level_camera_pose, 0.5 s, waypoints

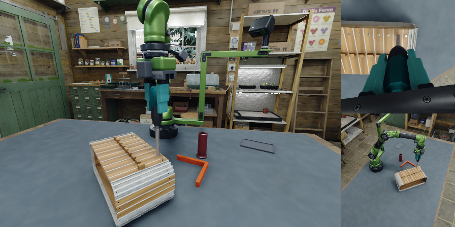R -36 92 407, 1 100 1, 75 0 -67, 31. Camera 366, 0 26 97, 100 0 0
R491523352501600501575500433031

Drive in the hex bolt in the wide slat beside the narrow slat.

R491525352501600501575500433000
